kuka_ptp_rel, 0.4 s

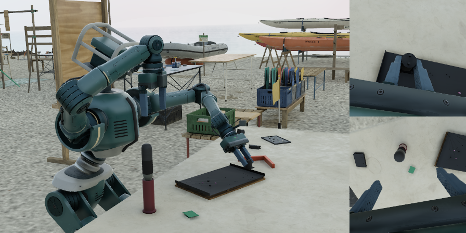R joints 131 45 -87 99 -54 115 -117, 361 -207 1112, 0 0 -100, 0 100 0, 110. L joints 101 56 -113 112 -126 40 53, 557 187 837, 67 -29 -69, -40 -92 -1, 26. Torso joints 253. Base. Camera 1065 -1450 1379, -44 87 -20, 89 45 -3

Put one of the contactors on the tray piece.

L: PTP_REL {A1 -4.28, A2 -1.09, A3 0.93, A4 -1.09, A5 -6.18, A6 -1.48, A7 4.00}
L: GRIP(0.4)
